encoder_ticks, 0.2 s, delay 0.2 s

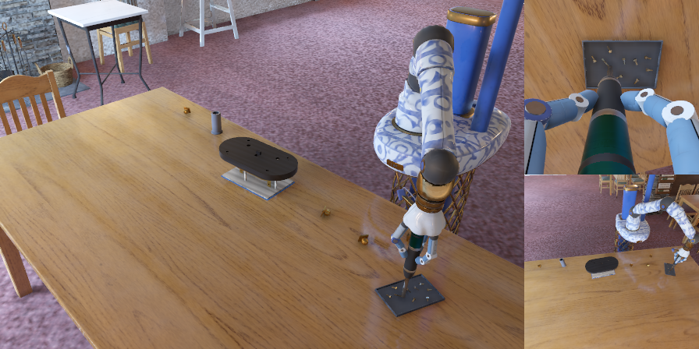R joints -25 52 12 76 -14 55 -87, 531 293 155, -2 -4 -100, -62 78 -2, 22, tips 0 -23 146, 16 9 146, -14 8 146. Torso joints 595. Base. Camera 1389 662 933, -58 -61 -54, -72 69 0
1761,2642,2186,2916,1892,2676,1054,22,0,-23,146,16,9,146,-14,8,146,595,0,0,2048

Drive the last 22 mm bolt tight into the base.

1768,2649,2201,2906,1874,2681,995,20,1,8,127,-18,-15,114,19,-12,118,595,0,0,2048
